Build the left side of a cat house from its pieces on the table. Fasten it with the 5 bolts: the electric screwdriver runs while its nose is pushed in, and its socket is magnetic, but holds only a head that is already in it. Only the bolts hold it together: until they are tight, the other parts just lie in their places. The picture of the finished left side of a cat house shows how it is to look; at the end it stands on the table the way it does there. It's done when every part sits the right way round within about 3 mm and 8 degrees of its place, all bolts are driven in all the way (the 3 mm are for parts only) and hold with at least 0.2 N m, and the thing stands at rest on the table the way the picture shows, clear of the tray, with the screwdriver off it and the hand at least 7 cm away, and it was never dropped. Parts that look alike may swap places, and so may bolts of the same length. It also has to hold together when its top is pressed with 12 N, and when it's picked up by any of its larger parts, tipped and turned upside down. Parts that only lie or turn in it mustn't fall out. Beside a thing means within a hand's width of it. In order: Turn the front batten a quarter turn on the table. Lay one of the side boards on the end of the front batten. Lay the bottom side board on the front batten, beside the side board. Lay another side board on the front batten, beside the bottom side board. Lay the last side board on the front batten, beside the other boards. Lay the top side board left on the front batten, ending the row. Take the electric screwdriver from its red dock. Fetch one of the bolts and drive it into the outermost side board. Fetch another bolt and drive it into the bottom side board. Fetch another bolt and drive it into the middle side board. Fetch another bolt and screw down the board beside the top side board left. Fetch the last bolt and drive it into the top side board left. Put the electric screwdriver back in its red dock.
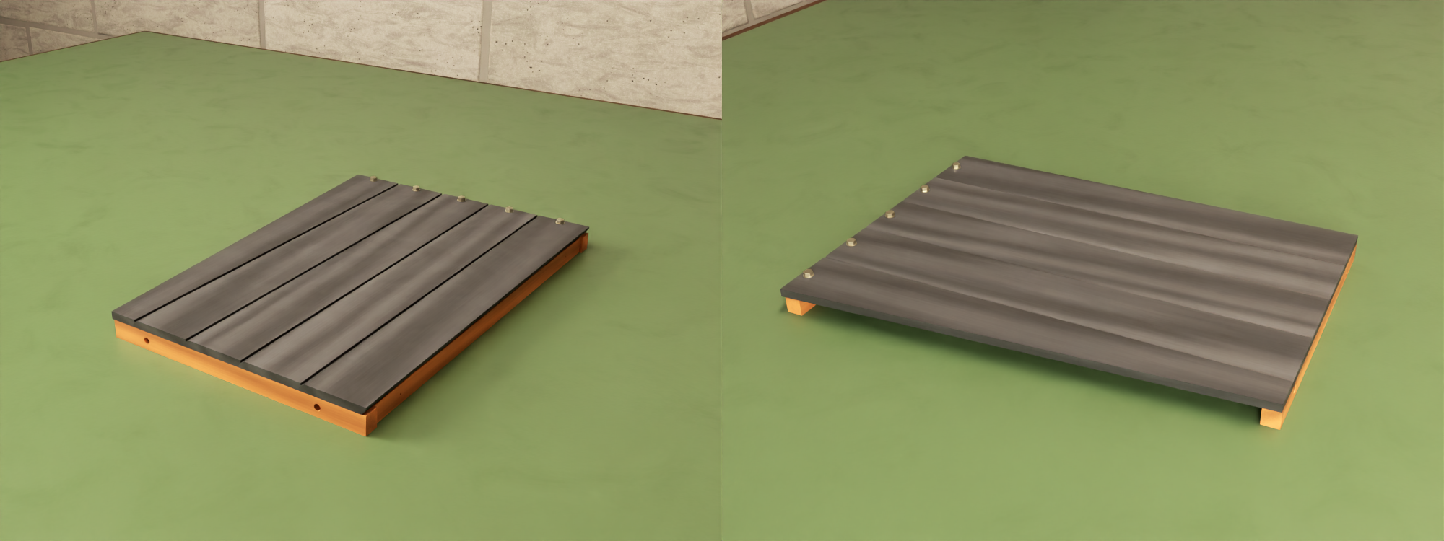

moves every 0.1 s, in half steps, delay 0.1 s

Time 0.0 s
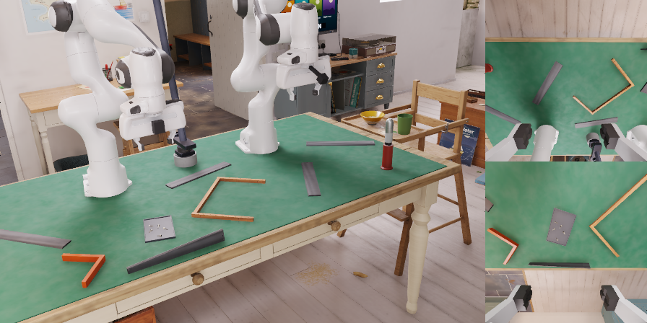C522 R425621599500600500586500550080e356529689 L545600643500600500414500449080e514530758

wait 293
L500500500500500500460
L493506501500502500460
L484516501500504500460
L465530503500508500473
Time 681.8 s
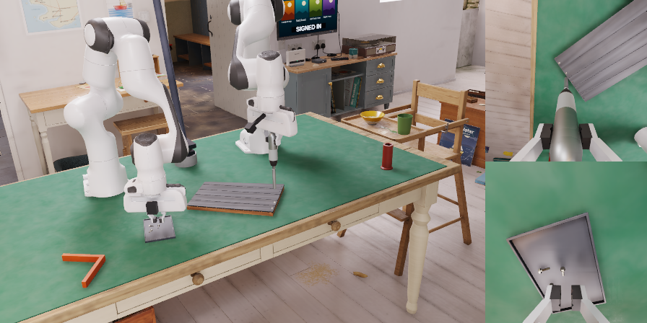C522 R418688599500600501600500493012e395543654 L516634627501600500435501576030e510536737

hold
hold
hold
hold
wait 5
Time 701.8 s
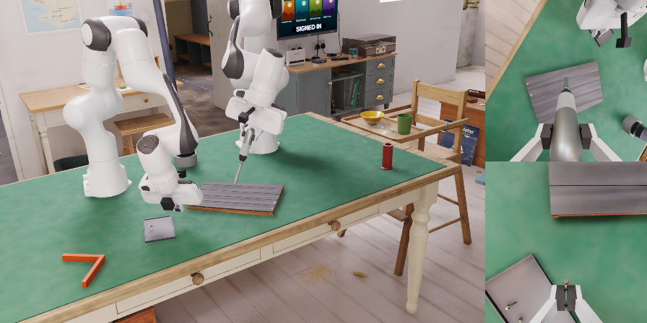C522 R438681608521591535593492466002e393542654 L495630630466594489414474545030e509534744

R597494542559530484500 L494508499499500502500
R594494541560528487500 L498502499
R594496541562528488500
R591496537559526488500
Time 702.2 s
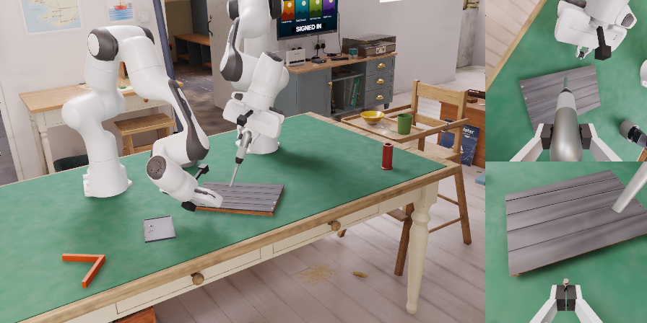C522 R458679617540568561583502444002e399550646 L494632630465593488414473544030e509534743

R576492532551520491500
R555486524537514491500
R533482514520510494500
R516482508
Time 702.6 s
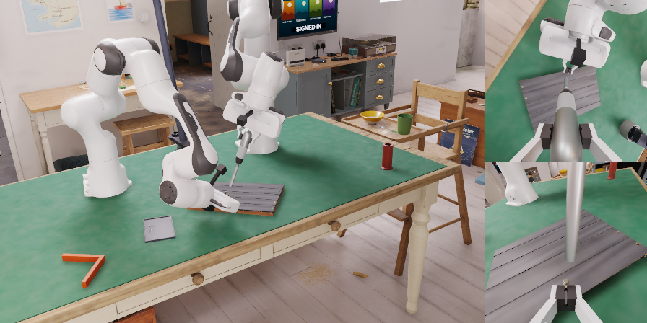C522 R474678623553541574575519436002e404559639 L494632630465593488414473544030e509534743

R505488503503502499500
hold
hold
hold
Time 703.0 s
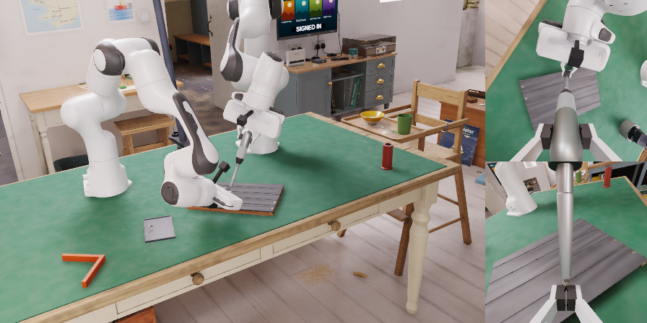C522 R477675624555538574573521435002e403558639 L494632630465593488414473544030e509534743

hold
R500500500
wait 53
R502498501
R504496502
R503494504
R503494504
R502494501
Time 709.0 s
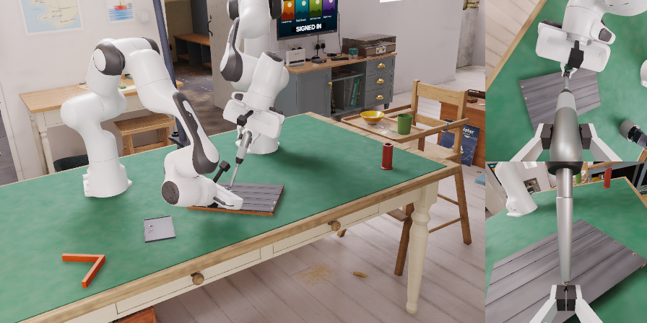C522 R477674625555538574573521435002e403558639 L494632630465593488414473544030e509534743

R502494501
R502492501
R504492502
R505490503
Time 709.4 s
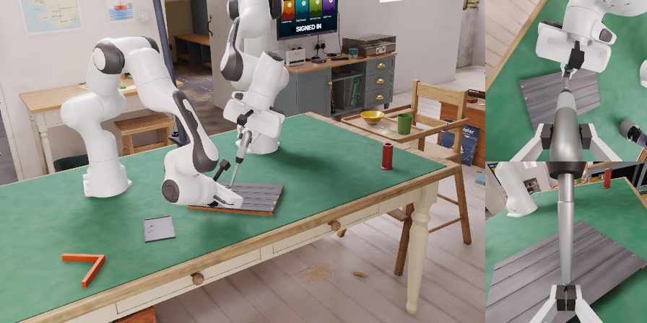C522 R477674625555538574573521435002e403557640 L494631630464593488414473544030e509534743

R505488503
R507488503
R508488502
R508488502
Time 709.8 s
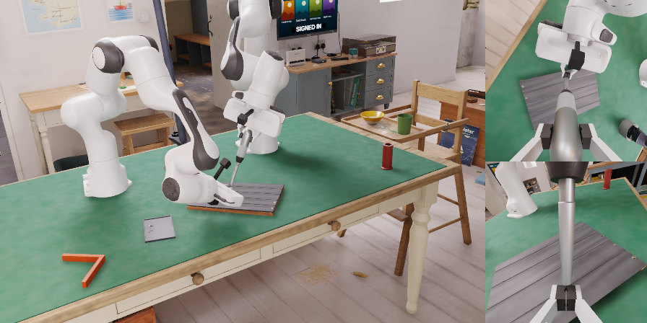C522 R478672625555538574573521435002e403556640 L494631630464593488414472544030e509534743

hold
hold
R502496501
R500500500
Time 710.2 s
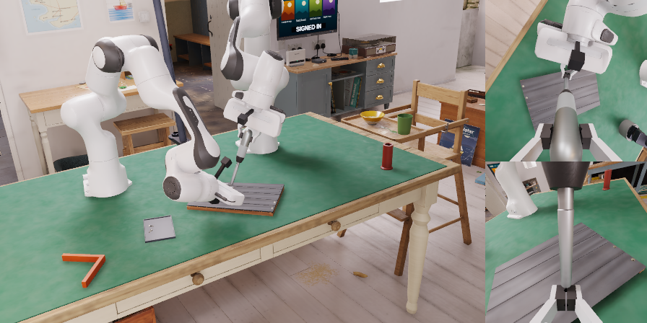C522 R478672625555538574573521435002e403556641 L494631630465593488414473543030e509534743

R498502499
R498504499
R496506498
R496506498
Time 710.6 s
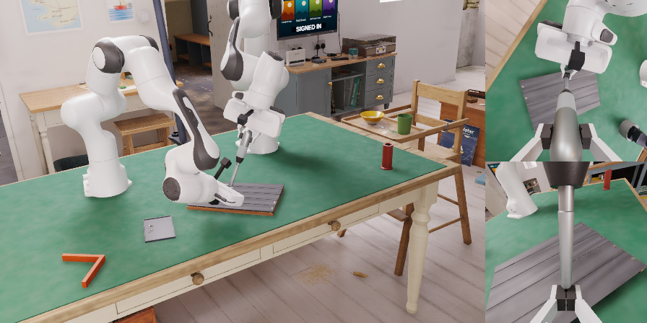C522 R478672625555538574573521435001e403557640 L494631630464593488414473544030e509534743

R496504498
hold
hold
hold
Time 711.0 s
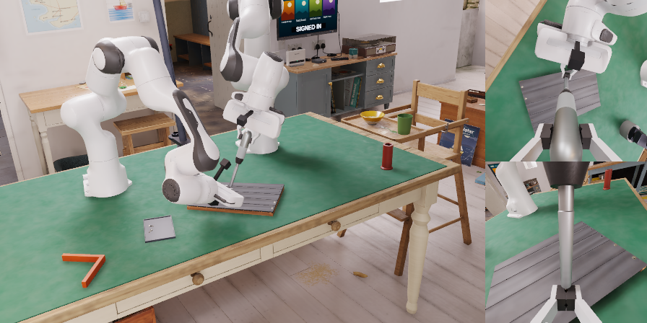C522 R478673625555538574573521435001e403557640 L494632630464593488414473544030e509534743

hold
hold
hold
hold
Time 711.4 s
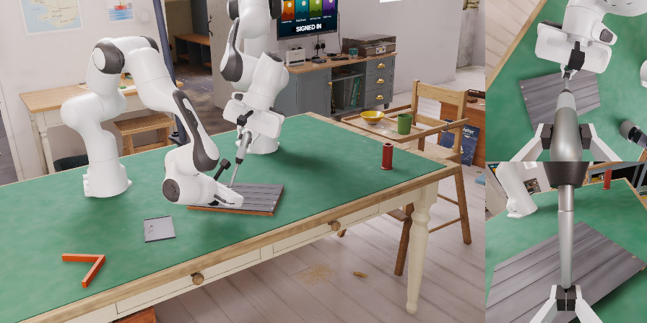C522 R478673625555538574573521435002e403557640 L494632630464593488414473544030e509534743

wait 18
R500498500
hold
R503498499
R503500499500500500515
R500500500500500500510
hold
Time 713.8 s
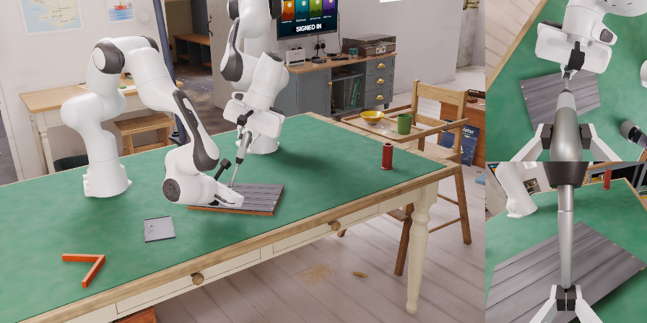C522 R478673625555538574573521435002e403557640 L494632630465593488414473544030e509534743

hold
hold
hold
R497498496 L502494501
R491498487 L505486503
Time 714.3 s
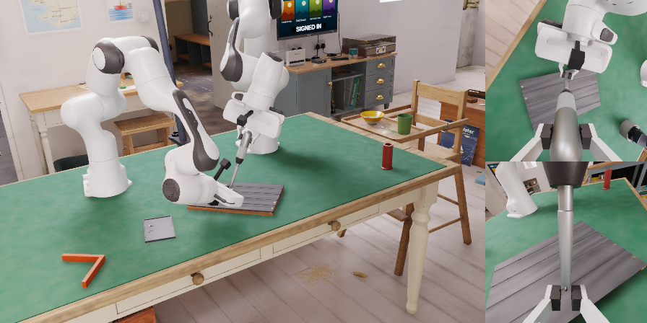C522 R478673625555538574573521435012e403557640 L494632630465593488414473544030e509534743

R486502487495500502500 L515484505501502498500
R488508497484502506500 L527490509502508492500
R492512516467504509500 L543500512502520483500
R493520528449508513500 L561510516502530472500
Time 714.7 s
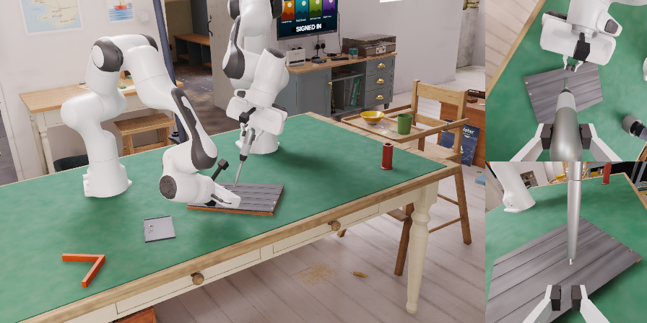C522 R475674624555545571572517433012e402555641 L498630631468594490415476547030e510533745

R496524536440510518500 L575518520503538466500
R497526539440510518500 L582524524505542462500
R497530530453508515500e512484557 L572528521503536466500
R496540518472504511500 L553532514503526475500
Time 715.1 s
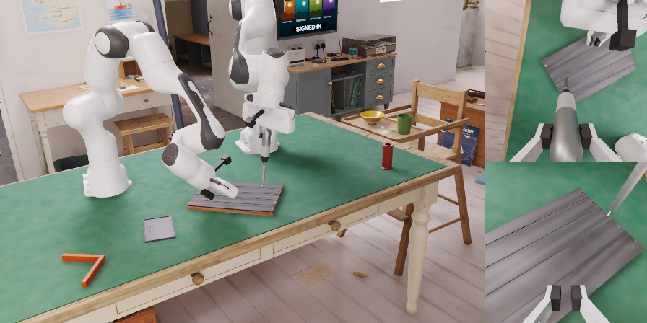C522 R474679631553573543566496425012e400547654 L513634635491600499428495569030e511533745

R497540505488502506500 L530532508502514486500
R499530502 L512528503501506494500
R502516501 L502520501
R500508500 L499508502
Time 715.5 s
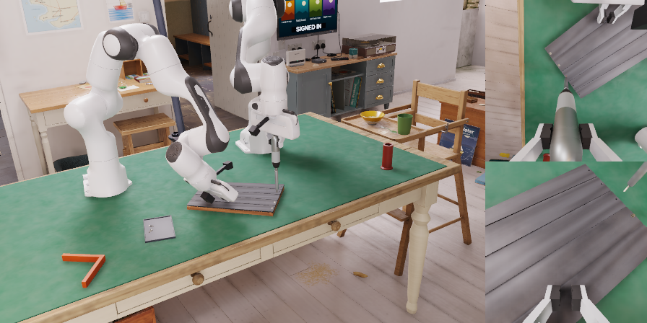C522 R474686632551578536566492425012e405549657 L519640637501600500435501576030e511534743

R500504500
R502502501 L500496500
hold
R500502500
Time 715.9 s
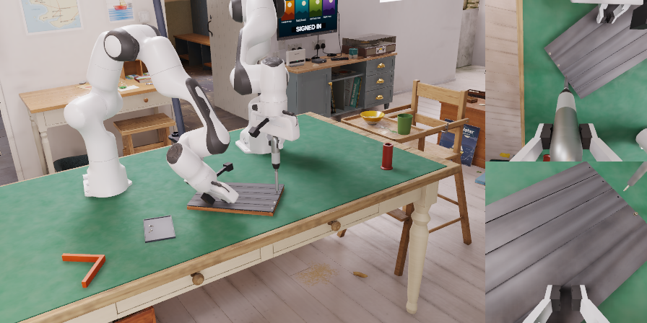C522 R474687632551578536566492425012e406550657 L519641637501600500435501576030e511534742

hold
R500504500
hold
hold
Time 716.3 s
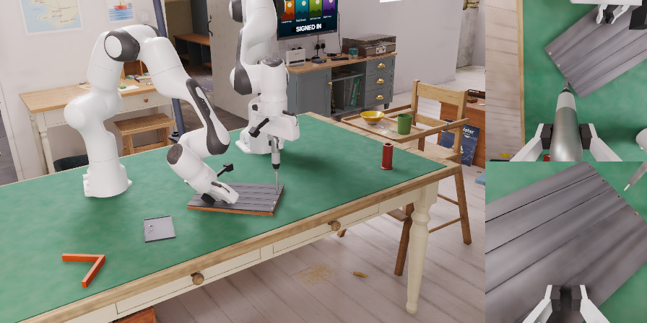C522 R474687632551578536566492425012e406550657 L519641637501600500435500576030e511534742

R498502499
hold
R498504499
hold
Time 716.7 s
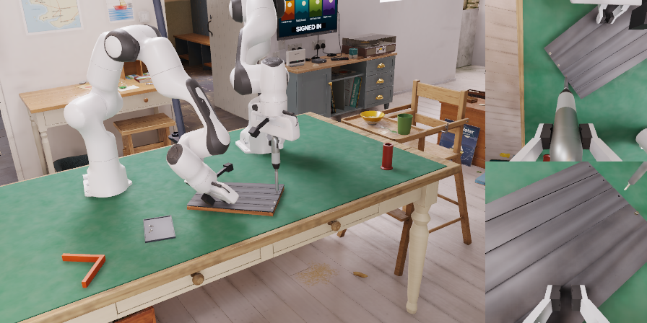C522 R474687632551578536566492425012e406550657 L519641637501600500435500576030e511534742

hold
hold
hold
hold
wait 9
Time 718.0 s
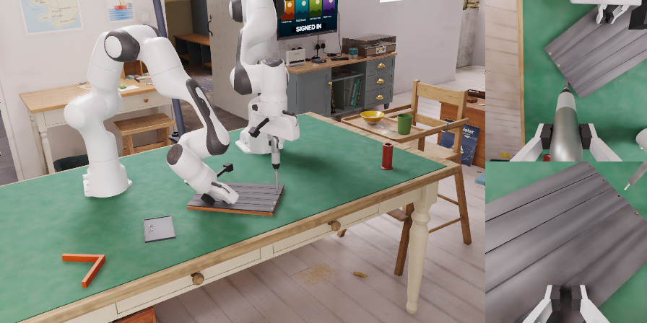C522 R474687632551578536566492425012e406550657 L519641637501600500435500576030e511534742

hold
hold
hold
hold
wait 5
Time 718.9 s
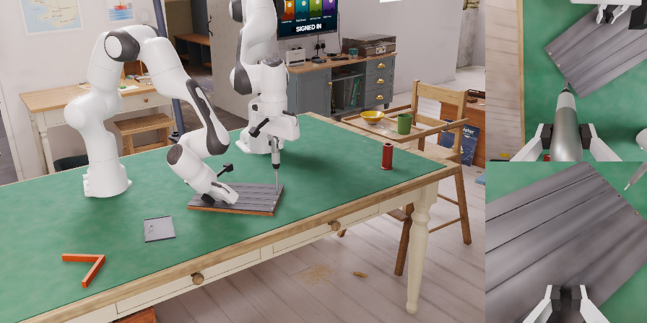C522 R474687632551578536566492425012e406550657 L519641637501600500435500576030e511534742

hold
hold
hold
hold
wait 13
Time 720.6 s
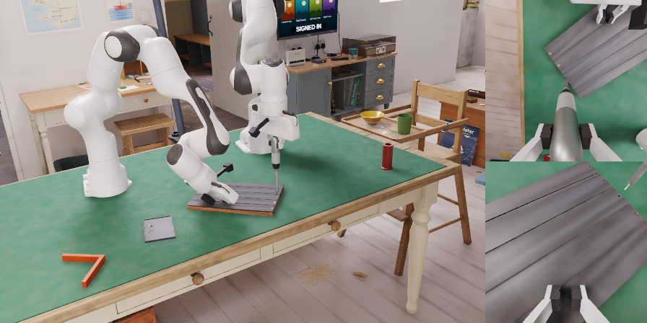C522 R474687632551578536566492425012e406550657 L519641637501600500435500576030e511534742

hold
hold
hold
hold
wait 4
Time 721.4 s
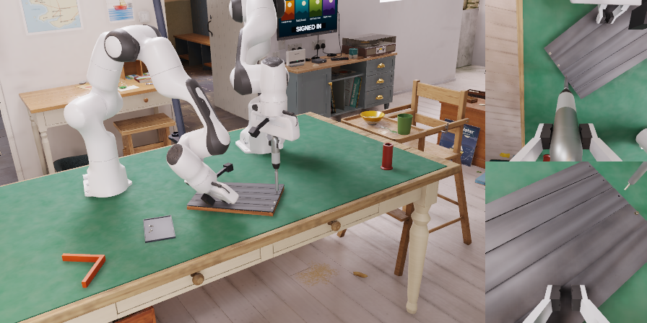C522 R474687632551578536566492425012e406550657 L519641637501600500435500576030e511534742

hold
hold
hold
hold
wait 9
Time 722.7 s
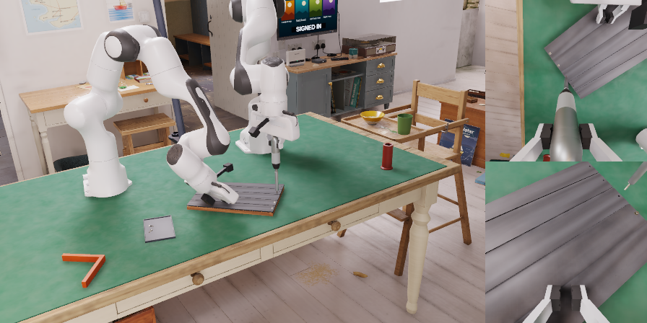C522 R474687632551578536566492425012e406550657 L519641637501600500435500576030e511534742

hold
hold
hold
hold
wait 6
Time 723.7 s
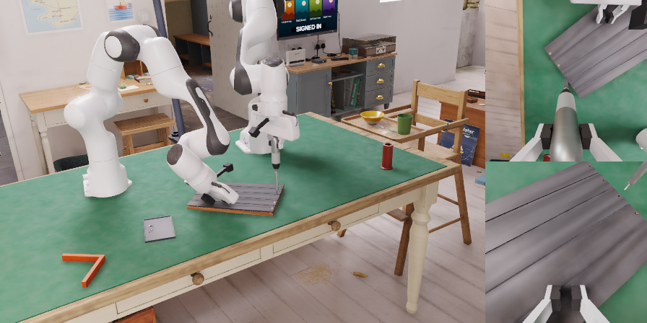C522 R474687632551578536566492425012e406550657 L519641637501600500435500576030e511534742

hold
hold
hold
hold
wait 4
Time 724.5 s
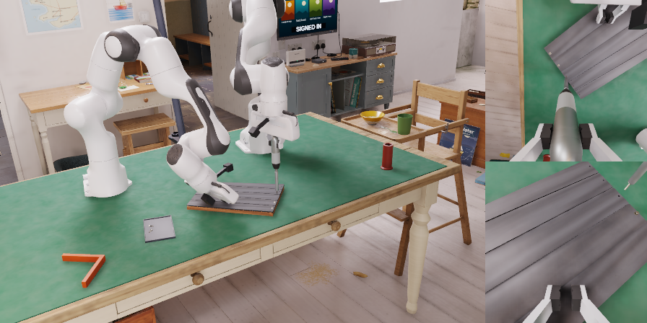C522 R474687632551578536566492425012e406550657 L519641637501600500435500576030e511534742

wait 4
L500502500
R499506502 L502506501
L504510502
L504510502
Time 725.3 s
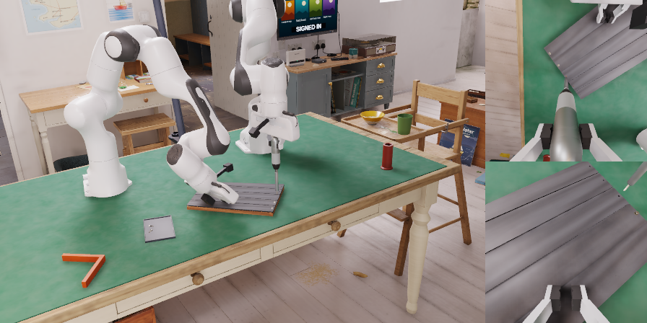C522 R474687632551578536566492425012e406550657 L519642637501600500435500576030e511534742

R498506499 L502510501
L500508500
L498506499
L498504499
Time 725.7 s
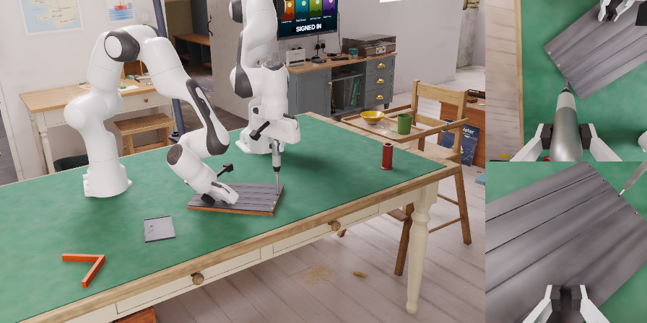C522 R474687632551578536566492425012e406550656 L519644637501600500435501576030e511535741

L498504499
L500504500
L499506502
hold
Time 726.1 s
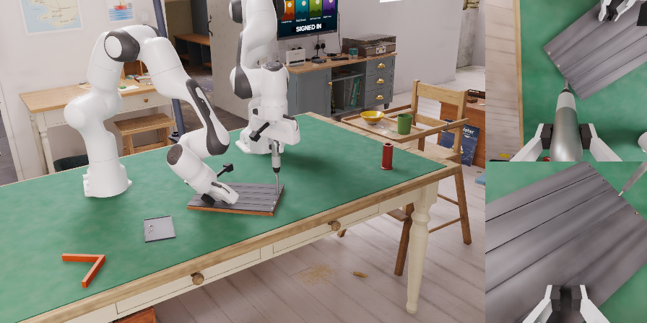C522 R474687632551578536566492425012e406550656 L519644637501600500435500576030e511535740

hold
L500504500
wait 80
L499504502
L496504503
L494504504
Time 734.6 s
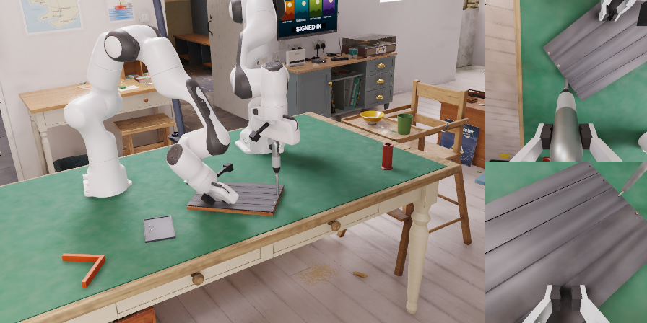C522 R474687632551578536566492425012e406550656 L519644637501600500435501576030e511535740

L496504503
L503502504
L505498503
L506498501
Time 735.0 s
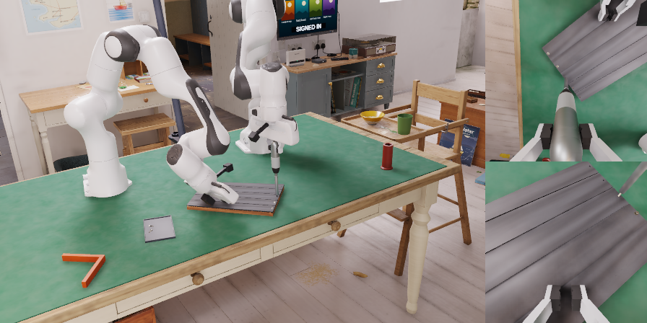C522 R474687632551578536566492425012e406550656 L519645638501600499435501576030e511535741

L504500495
L503500495
L498498495
L497496496
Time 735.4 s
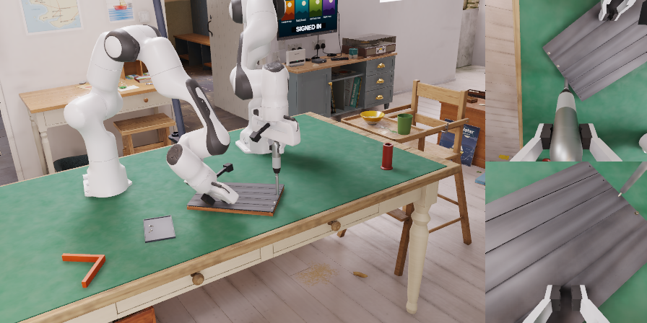C522 R474687632551578536566492425012e406550656 L519645637500600500435500576030e511535740

L495498497499500497500
L495498502
hold
L498496504
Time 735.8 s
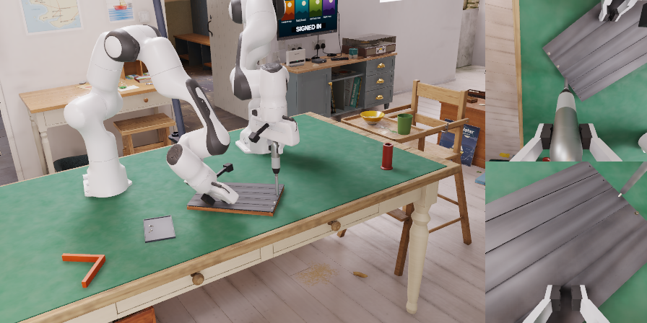C522 R474687632551578536566492425012e406550656 L519645637501600500435501576030e511535740

L501498503
L503498499
hold
hold
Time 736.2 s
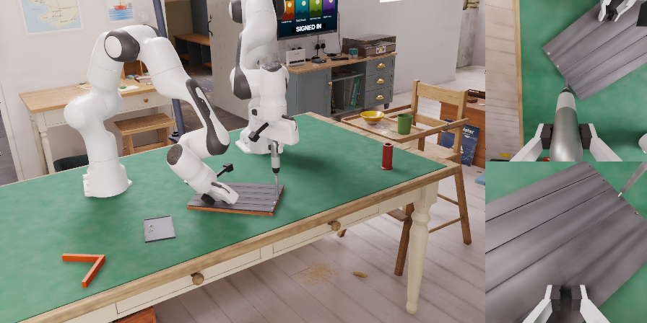C522 R474687632551578536566492425012e406550656 L519645637501600500435501576030e511535740

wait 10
L500500500
L502504501
L502506501
L500508500
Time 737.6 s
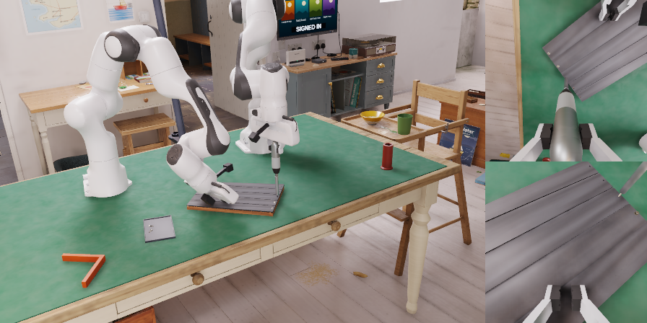C522 R474687632551578536566492425012e406550656 L519646637501600500435501576030e511535740

L500506500
L500506500
L502508501
L500508500
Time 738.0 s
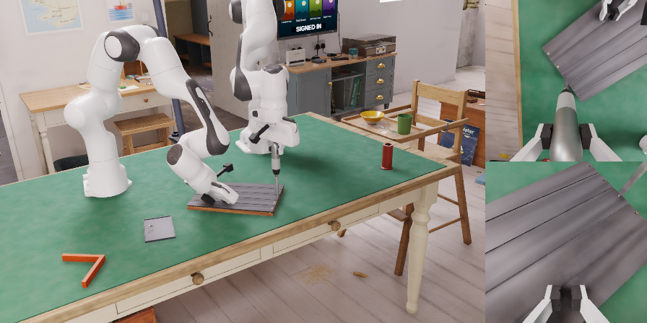C522 R474687632551578536566492425012e406550656 L519646637501600500435501576030e511535739

hold
L500508500
L502508501
L502508501
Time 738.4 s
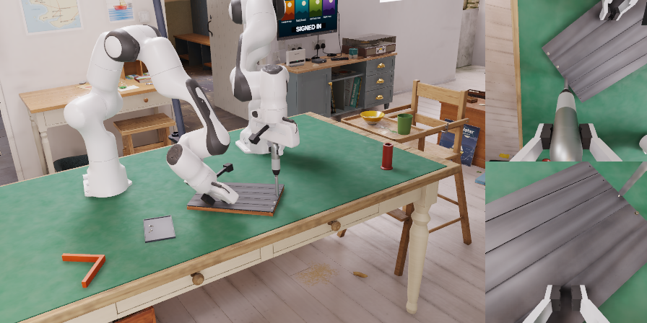C522 R474687632551578536566492425012e406550656 L519647637501600500435500576030e511536739

hold
L499508502
hold
L501508503
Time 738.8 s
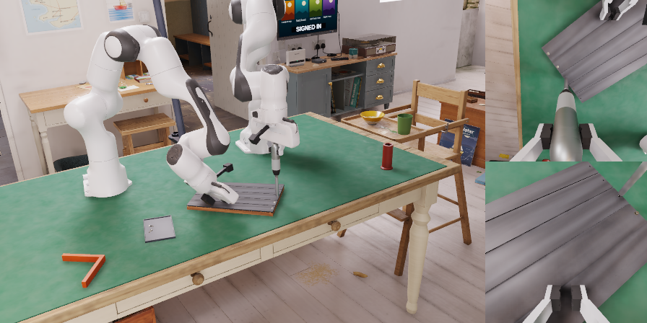C522 R474687632551578536566492425012e406550656 L519647637501600500435501576030e511536739

hold
L502510501
hold
hold
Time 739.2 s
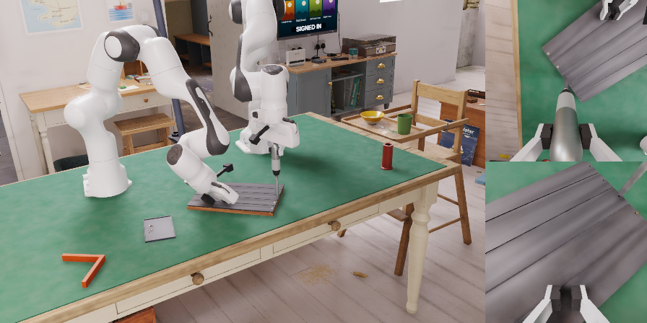C522 R474687632551578536566492425012e406550656 L519647637501600500435500576030e511536739

L501508503
hold
L501510503
L500510500
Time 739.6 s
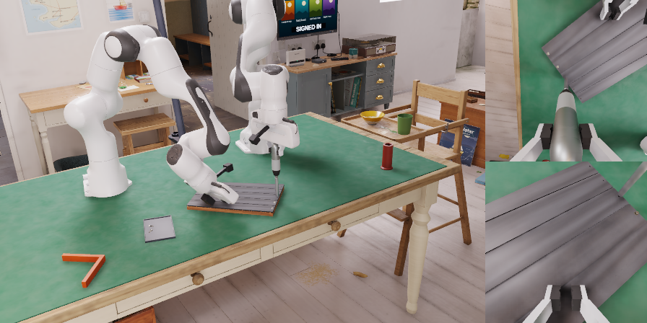C522 R474687632551578536566492425012e406550656 L519647637501600500435501576030e511536739

hold
hold
L501510503
hold
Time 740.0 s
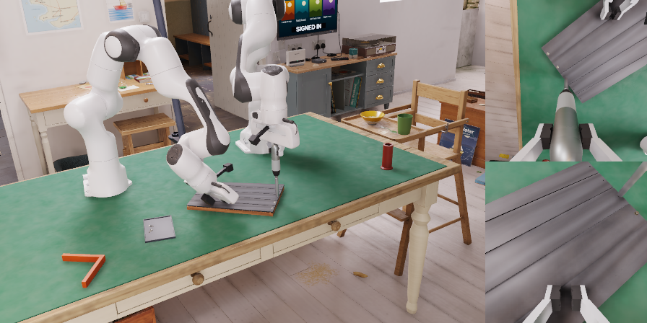C522 R474687632551578536566492425012e406550656 L519648637501600500435501576030e511536739

hold
hold
L500510500
hold
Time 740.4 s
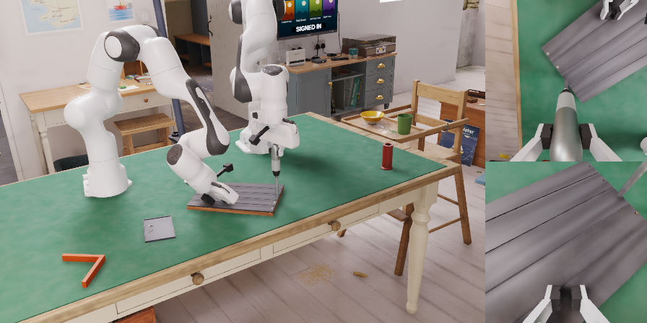C522 R474687632551578536566492425012e406550656 L519648637501600500435501576030e511536739

hold
L501510503
hold
hold
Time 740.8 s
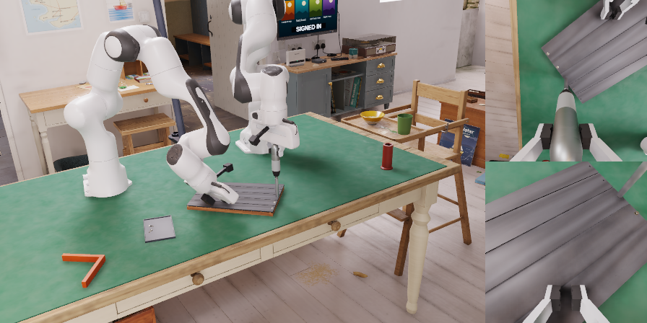C522 R474687632551578536566492425012e406550656 L519648637501600500435501576030e511536738

L500510500
hold
hold
hold
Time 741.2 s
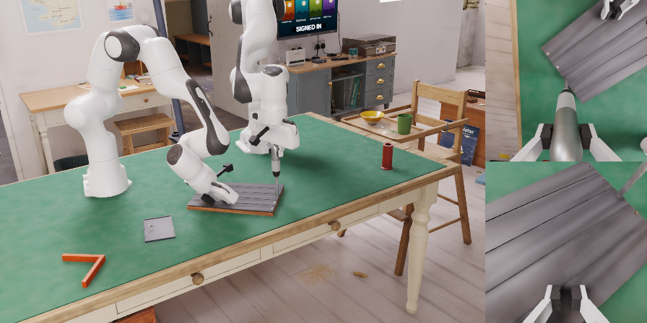C522 R474687632551578536566492425012e406550656 L519648637501600500435500576030e511536738

hold
hold
hold
hold
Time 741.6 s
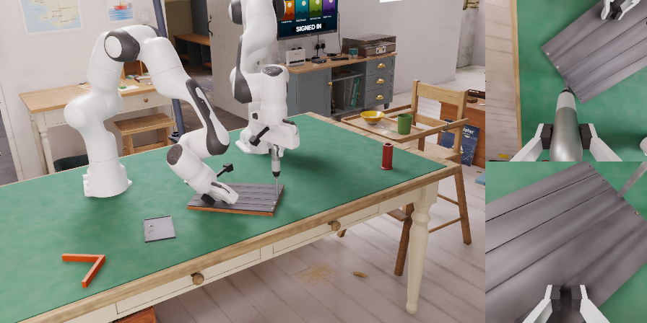C522 R474687632551578536566492425012e406550656 L519648637501600500435501576030e511536738

hold
hold
hold
hold
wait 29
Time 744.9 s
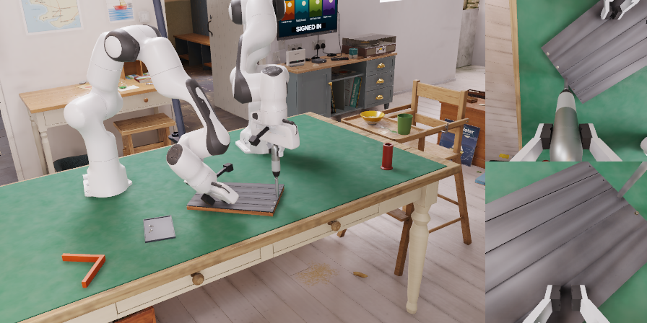C522 R474687632551578536566492425012e406550656 L519648637501600500435501576030e511536738

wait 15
L499508502
L499502502
L500496500
L502490501
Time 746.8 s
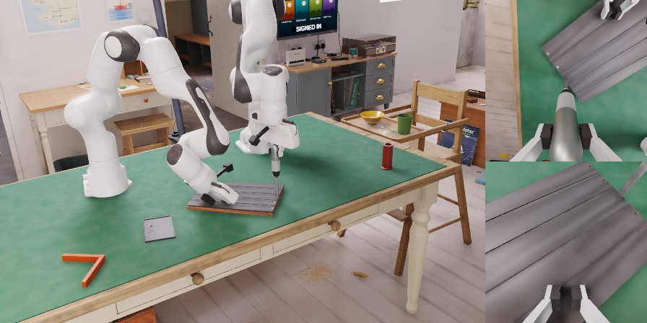C522 R474687632551578536566492425012e406550656 L519648637501600500435501576030e511536738

L502486501
L500474500
L498466499
L497458501
